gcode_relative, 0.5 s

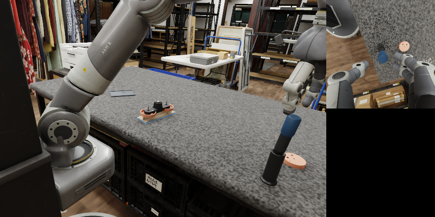R 393 -504 269, 5 1 -100, 93 -36 5, 65, tips 0 -45 176, 30 43 178, 0 43 178, -30 124 157. Base. Camera -186 -488 427, 76 52 -40, 59 -81 7

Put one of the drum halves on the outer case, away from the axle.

G91 G1 X0.0 Y0.0 Z0.0 A0.0 B0.0 C0.0 S152.3
M100 (thumb) 0.0 -42.9 -0.6
M100 (index) 0.0 72.7 -18.7
M100 (middle) 0.0 45.0 -1.5
